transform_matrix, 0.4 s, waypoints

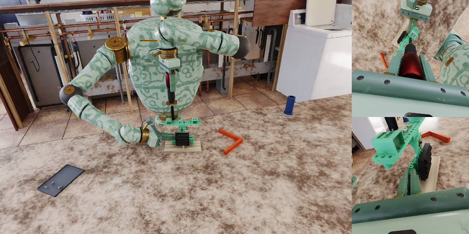R 404 -49 811, -17 93 -32, 98 18 0, 3. L 399 -40 1048, 1 0 -100, -98 -18 -1, 36. Base. Camera 1249 -181 1392, -86 16 -49, 21 98 -5
right matrix: -0.059 0.984 -0.170 0.404 0.319 0.179 0.931 -0.049 0.946 0.001 -0.324 0.811; gripper: 0.003
left matrix: 0.178 -0.984 0.011 0.399 -0.984 -0.178 0.003 -0.040 -0.001 -0.011 -1.000 1.048; gripper: 0.036
base: 0.000 0.000 0.000

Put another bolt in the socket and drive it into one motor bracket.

right matrix: -0.055 0.984 -0.169 0.403 0.335 0.178 0.925 -0.050 0.941 -0.006 -0.339 0.805; gripper: 0.007
left matrix: 0.179 -0.984 0.010 0.398 -0.984 -0.179 0.004 -0.040 -0.002 -0.011 -1.000 1.047; gripper: 0.000
